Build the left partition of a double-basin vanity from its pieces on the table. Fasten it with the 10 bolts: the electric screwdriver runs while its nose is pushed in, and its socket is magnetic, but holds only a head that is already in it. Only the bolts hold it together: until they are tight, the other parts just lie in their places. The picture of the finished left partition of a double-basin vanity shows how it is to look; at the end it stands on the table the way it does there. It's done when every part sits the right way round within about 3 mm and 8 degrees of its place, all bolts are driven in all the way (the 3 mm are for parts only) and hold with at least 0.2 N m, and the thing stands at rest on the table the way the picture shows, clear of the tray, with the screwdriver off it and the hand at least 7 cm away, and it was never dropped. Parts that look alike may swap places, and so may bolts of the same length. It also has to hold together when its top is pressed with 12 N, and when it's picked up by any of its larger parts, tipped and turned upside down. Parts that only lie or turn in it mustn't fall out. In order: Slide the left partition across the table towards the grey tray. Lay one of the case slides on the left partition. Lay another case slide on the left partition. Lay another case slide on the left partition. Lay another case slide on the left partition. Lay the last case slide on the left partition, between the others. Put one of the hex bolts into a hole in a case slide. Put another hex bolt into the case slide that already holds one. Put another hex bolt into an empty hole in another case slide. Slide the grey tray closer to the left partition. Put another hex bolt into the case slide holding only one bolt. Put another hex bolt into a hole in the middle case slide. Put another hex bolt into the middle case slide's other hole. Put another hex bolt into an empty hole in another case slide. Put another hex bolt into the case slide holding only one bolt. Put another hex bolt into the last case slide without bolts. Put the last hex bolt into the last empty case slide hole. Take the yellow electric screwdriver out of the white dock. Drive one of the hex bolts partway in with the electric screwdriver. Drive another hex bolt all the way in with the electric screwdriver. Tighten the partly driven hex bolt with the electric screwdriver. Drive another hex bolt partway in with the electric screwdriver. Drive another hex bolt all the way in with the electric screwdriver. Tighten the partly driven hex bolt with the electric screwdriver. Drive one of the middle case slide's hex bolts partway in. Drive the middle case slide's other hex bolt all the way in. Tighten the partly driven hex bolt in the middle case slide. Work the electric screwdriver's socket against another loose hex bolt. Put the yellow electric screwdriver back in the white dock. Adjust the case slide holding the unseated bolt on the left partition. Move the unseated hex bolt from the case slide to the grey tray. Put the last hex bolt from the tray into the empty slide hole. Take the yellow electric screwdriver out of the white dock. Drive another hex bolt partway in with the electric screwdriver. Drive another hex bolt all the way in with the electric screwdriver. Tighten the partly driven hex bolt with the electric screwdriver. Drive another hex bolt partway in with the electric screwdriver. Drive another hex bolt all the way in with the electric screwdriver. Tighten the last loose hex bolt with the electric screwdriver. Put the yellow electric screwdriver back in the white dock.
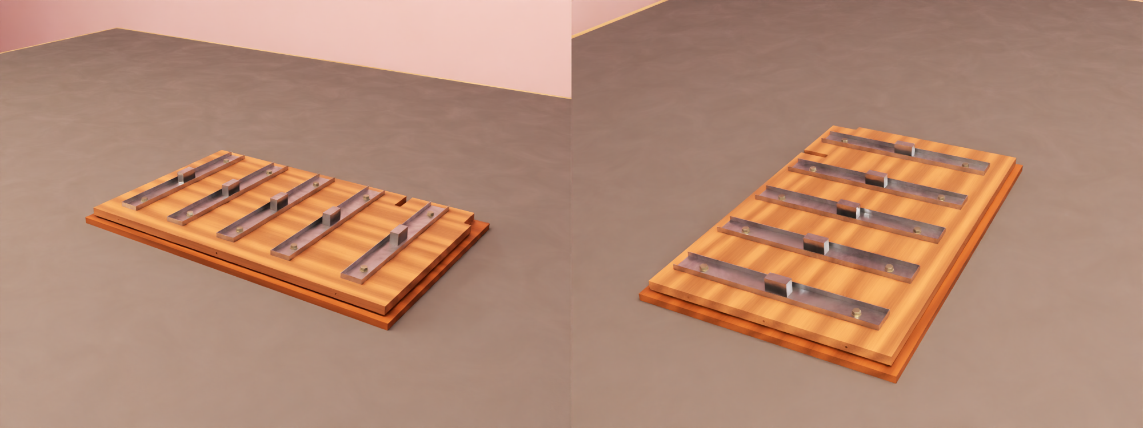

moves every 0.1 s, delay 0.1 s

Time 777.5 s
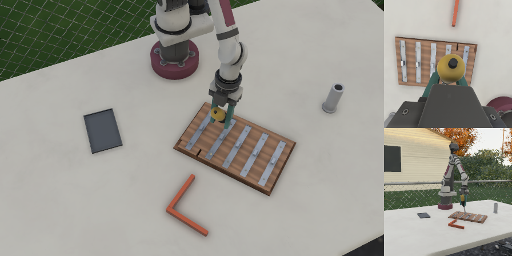C556 R520740416493599487413500549033

hold
hold
hold
hold
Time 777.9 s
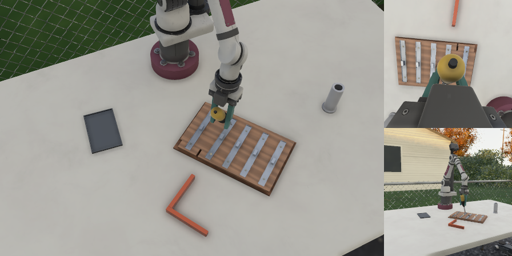C556 R520740416493599487413500549033

hold
hold
hold
hold
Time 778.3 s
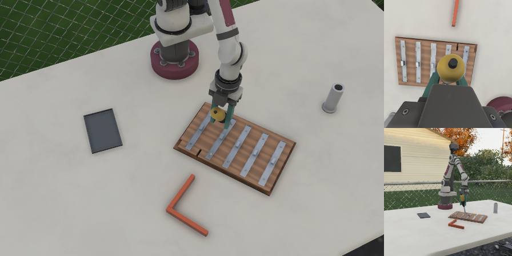C556 R520740416493599487413500549033

hold
hold
hold
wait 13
R501498501500500501500
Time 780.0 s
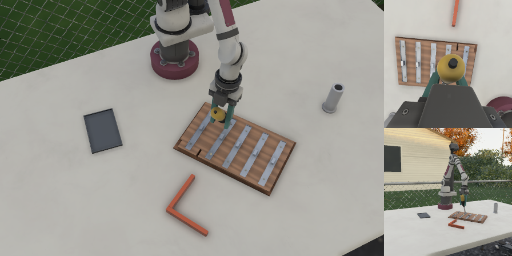C556 R520740416493599487413500549033

R502497503498500502500
R504496505496500502500
R504496506494500503500
R504495507493500504500
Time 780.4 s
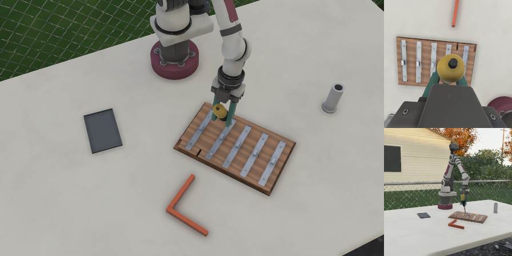C556 R522739418489598481413500549033

R504495508493500504500
R504495508493500504500
R504495508493500505500
R505496508492500505500
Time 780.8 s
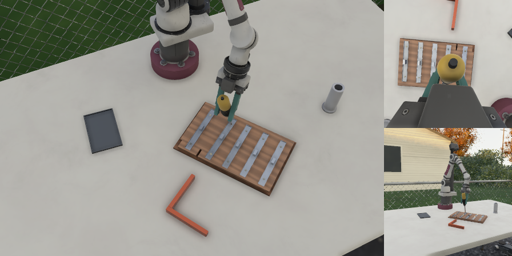C556 R523737421483594470413500549033

R505496508492500505500
R504497508493500505500
R504498508493500505500
R504498508493500504500
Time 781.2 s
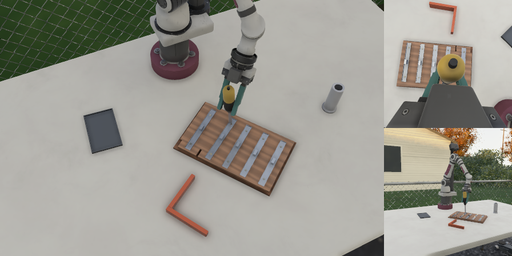C556 R526735424476588458413500549033

R504499508493500504500
R504499508494500504500
R503499507495500504500
R502500506496500503500
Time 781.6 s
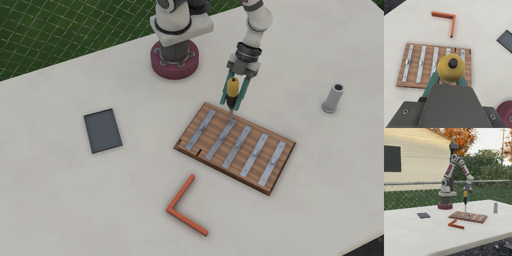C556 R527734428471581449413500549033

R502501504497500502500
R501501502
hold
hold
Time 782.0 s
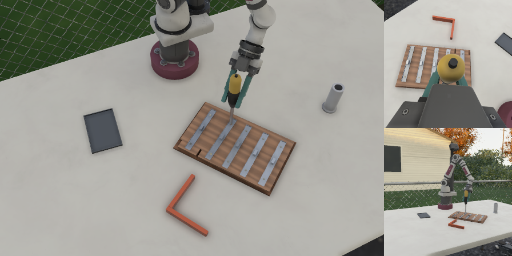C556 R528733429470579446413500549033

hold
hold
hold
R500502501
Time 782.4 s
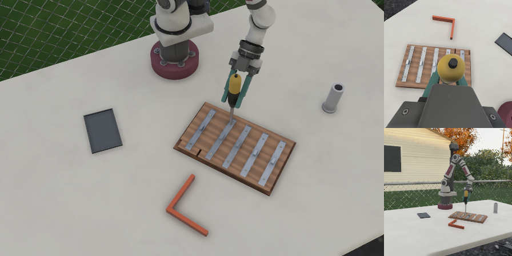C556 R528733429470579446413500549033

R499503501
R499504501
R500504500
R500504500
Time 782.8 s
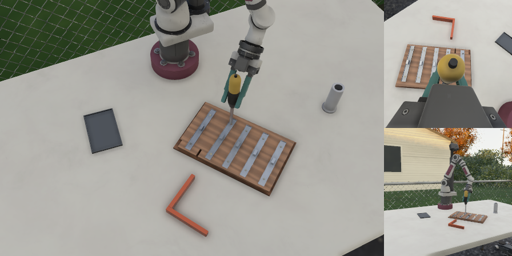C556 R528734429470579446413501549033

hold
hold
hold
hold
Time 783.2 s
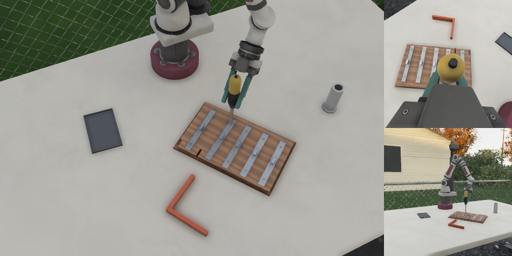C556 R528734429470579446413500549033

hold
hold
hold
hold
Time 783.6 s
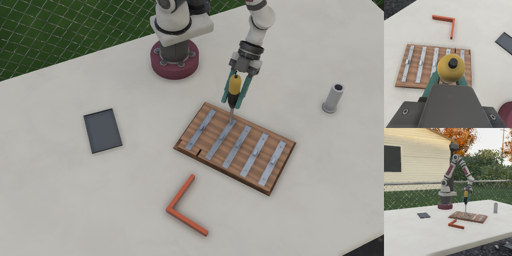C556 R528734429470579446413500549033

R500500500501498500500
R500497500501496500500
R500498500
R500499500
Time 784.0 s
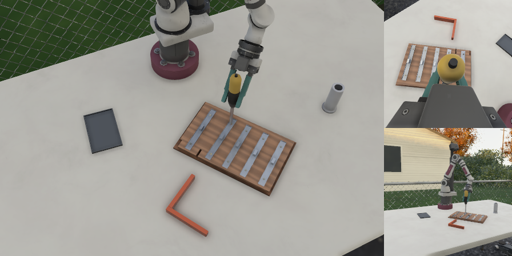C556 R528733429472579446411500546033

R500498500500499500500
R500497500
hold
R500497500
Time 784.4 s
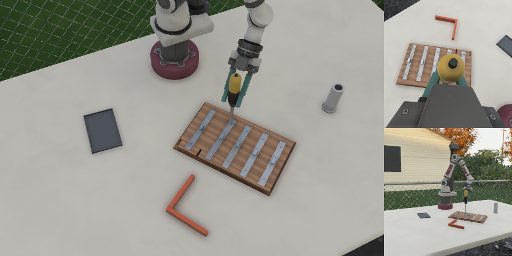C556 R528733429472579445411500545033

R500496500
R500494500
R500491500
R501489501
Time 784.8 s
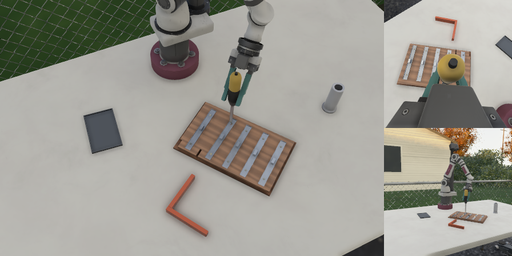C556 R528730429472579446411500545033

R501489504
R501492505
R501496503
hold
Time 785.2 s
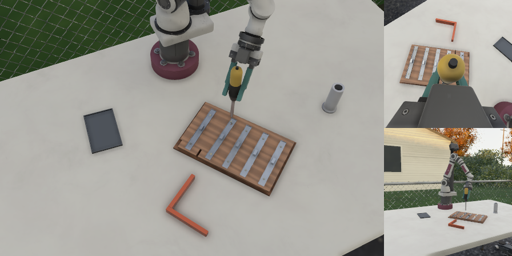C556 R529727430473579445411500545033

R500499500
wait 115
R504498500
R510497500499499501500
R519494501498498501500
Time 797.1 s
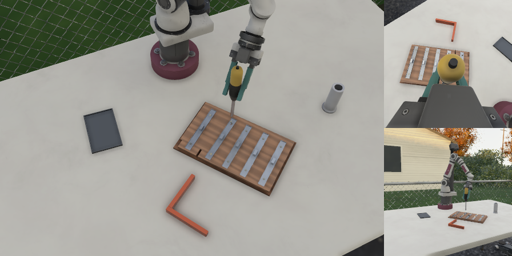C556 R530727430472579445411500545033

R530490503496496501500
R539487505496495502500
R544486506496495502500
R546486506496495502500
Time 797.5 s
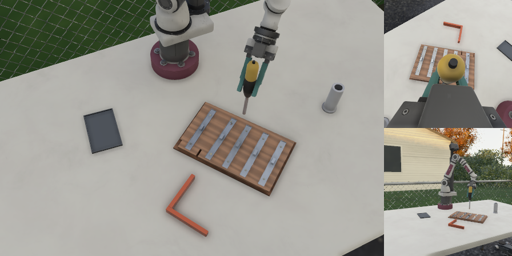C556 R544722432473575440408499540033

R547486506496495501500
R549487507497495501500
R550487508498495500500
R551487509499495500500
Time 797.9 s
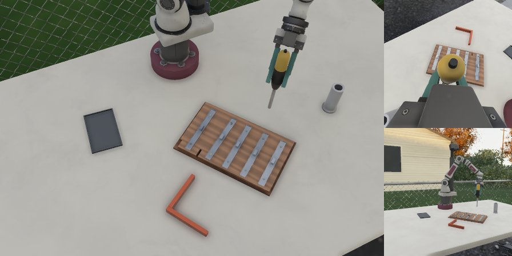C556 R564717435475571435406499535032

R551486510500496500500
R550487510500496499500
R549489510501495499500
R548490511502495499500
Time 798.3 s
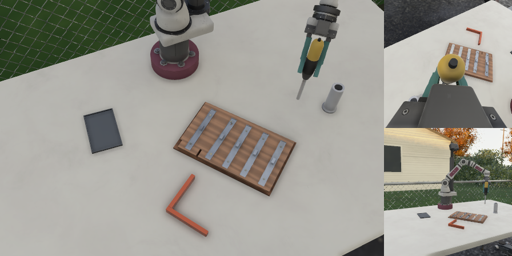C556 R586711440478571433404498530032

R547491512502495498500
R545493512502495498500
R541495510503495498500
R533498508503496498500
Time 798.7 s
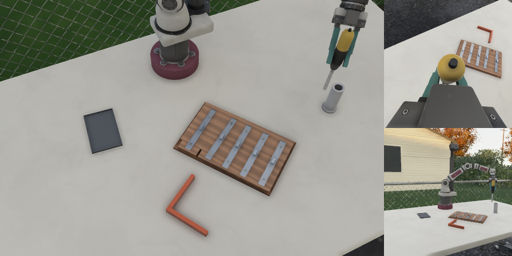C556 R603708445482574435403498525033

R522499505502497498500
R512499502
R506499500
R502499500
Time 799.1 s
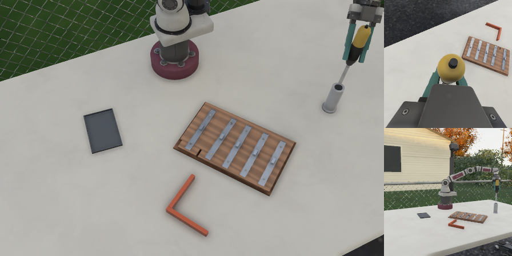C556 R613708447486576437402499521033

hold
hold
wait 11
R499501500500499500500
R499504500
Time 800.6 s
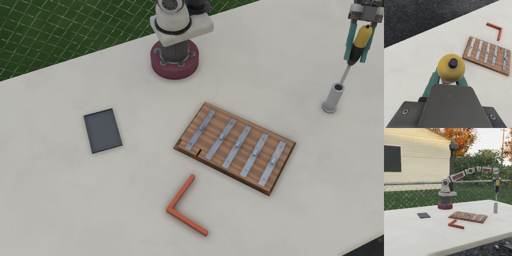C556 R613708447487576437402500520033

R499509500
R499515500
R499519500
R500523500
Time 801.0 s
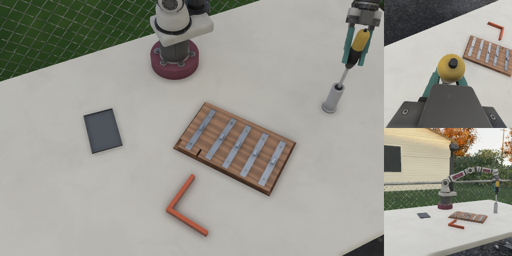C556 R613712447487576437402500520033

R500527501
R500530501
R500529500
R500527500
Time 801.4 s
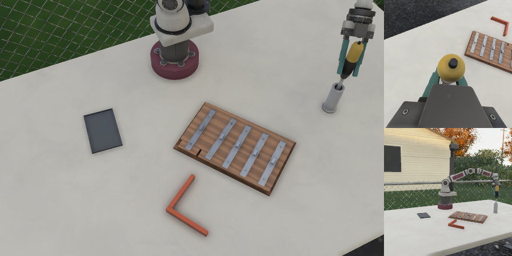C556 R613726447487576437402499520033

R500522501
R500516501
R500511501
R500507500
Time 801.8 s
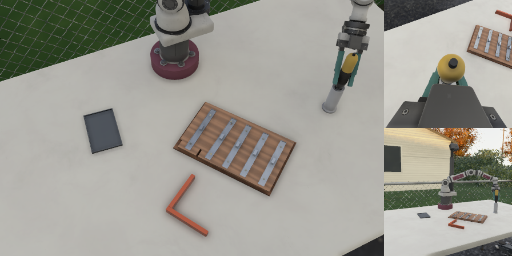C556 R613734447487576437402500520033

R500504500
R500502500
hold
hold
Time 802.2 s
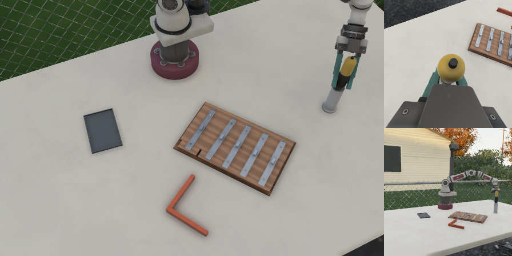C556 R613737447487576437402500520033

R500500500500500500524
hold
hold
hold
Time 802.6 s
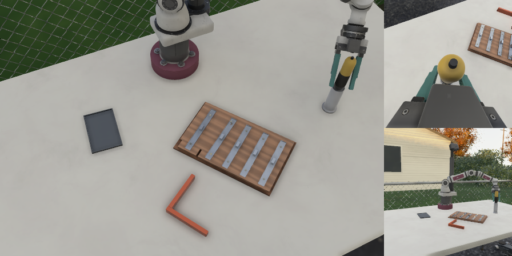C556 R613736447487576437402500520057

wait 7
R500500500500500500506
R501499503
R502498508501500500512
R504495515
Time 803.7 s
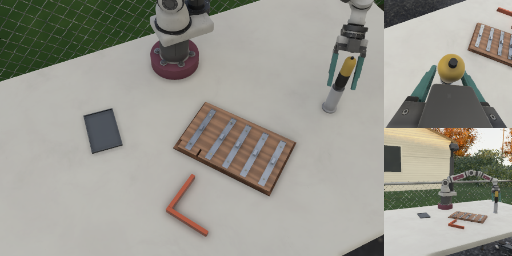C556 R613736448487576437402500520068

R506491523501500499500
R507490527502500499500
R507490528
R505491523501500500500
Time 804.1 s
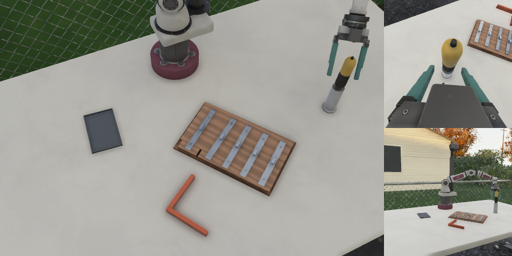C556 R615733458488578439402500519069

R503495517501500500505
R501498510
hold
hold
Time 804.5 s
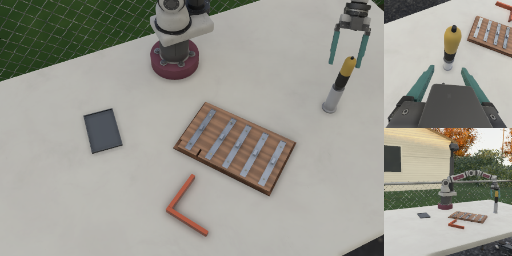C556 R617731465488579439402500519074

R500500500501500500497
hold
R500500500500500500500
hold
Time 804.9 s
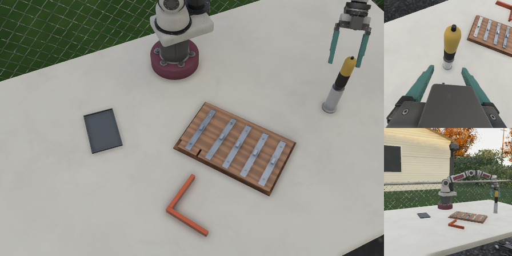C556 R617731465488579440402500519071

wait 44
R500499500
R500498500
R501496501
R500493501
R497492500500500500470
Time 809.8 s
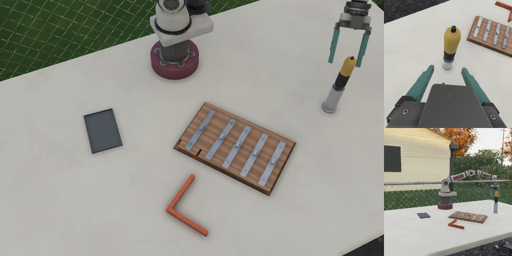C556 R617730465488579440402500519071

R492491499501500501500
R483493497502500502460
R472497495503500502460
R463500493504500503467
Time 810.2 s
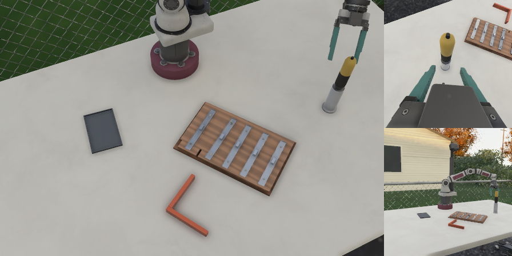C556 R613726464487580441402498519055

R456503490506501505500
R453507486509501505500
R454510483511501505500
R456513480512502505500
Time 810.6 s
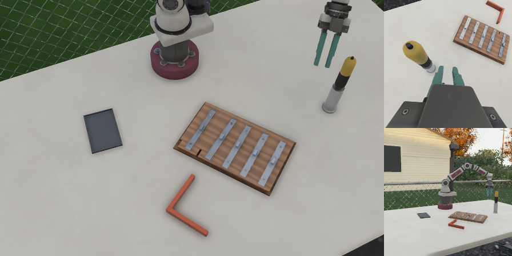C556 R595728459484584448402492518022

R457514476512503504500
R457516475512504502500
R457517475512504500500
R458517477512505499500
